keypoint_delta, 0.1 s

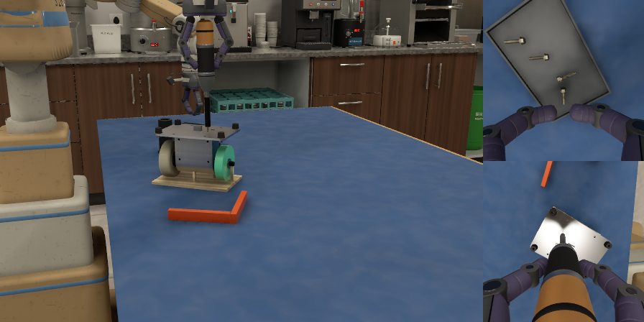R -77 103 1138, 0 100 0, -99 0 -16, 29, tips 0 -23 146, 0 23 146. L -168 337 1757, 1 100 0, -52 0 85, 12, tips 0 14 130, 0 -14 131. Base. Camera 1139, 0 27 96, 100 0 0

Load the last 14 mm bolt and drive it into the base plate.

R502500499485499497514499501t500525489i500465482 L500500500498500504503500496t500500500i500500500
